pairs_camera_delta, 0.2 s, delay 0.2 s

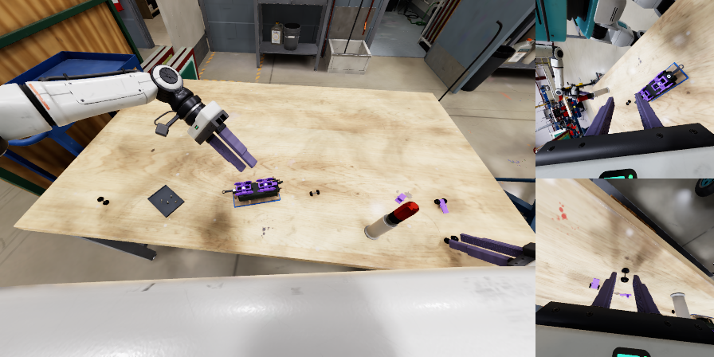R 575 188 531, -23 -4 97, -93 31 -21, 38. L -60 -39 495, 65 67 36, -59 15 79, 49. Base. Head -2 56. Camera 584, 0 -56 -83

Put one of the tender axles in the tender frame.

R: position x=-1 y=+4 z=+9 rotation rx=-0.1 ry=+0.1 rz=+0.0 | L: position x=+0 y=+0 z=+0 | base forward=+0 left=+0 turn_left=+0.0
